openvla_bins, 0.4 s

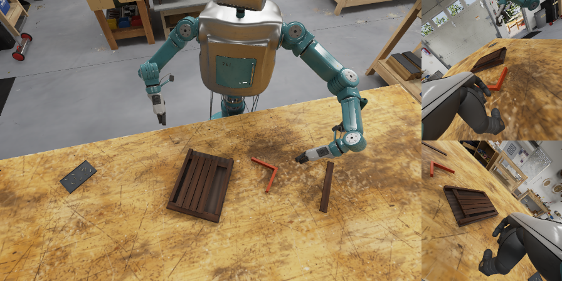R -216 -98 1010, 3 54 84, 18 82 -54, 21, tips 16 22 106, 17 72 108, 7 44 74. L 422 89 989, -17 40 90, 95 -19 26, 20, tips 17 -23 106, 17 -71 108, 7 -44 74. Base. Camera 961, -3 -54 -84

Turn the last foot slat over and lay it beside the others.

128 128 128 128 128 128 55 128 128 128 128 128 128 128 128 128 128 128 128 128 128 128 53 128 128 128 128 128 128 128 128 128 126 129 131
